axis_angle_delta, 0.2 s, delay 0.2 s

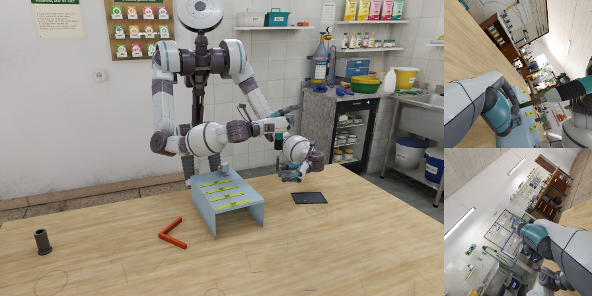R 673 211 399, -54 84 1, 84 54 4, 0, tips 84 118 98, 32 50 83, 7 49 83. L 717 137 172, -27 -96 6, -94 28 18, 0, tips 22 -52 132, 28 -65 136, 9 -55 81. Base. Camera 1755 -470 752, -88 30 -37, 33 94 -1

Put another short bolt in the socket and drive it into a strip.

right position: 0.0 -0.1 0.3; rotation: 0.81 0.58 0.07 0.3; thumb: 0.0 0.0 0.0; index: 0.0 0.2 -0.7; middle: 0.1 0.3 -0.7
left position: 0.0 0.0 0.0; rotation: 0.98 0.09 0.17 0.1; thumb: 0.2 -0.1 -0.1; index: 0.1 0.3 -0.2; middle: 0.0 0.0 0.0
base: 0.0 0.0 0.0
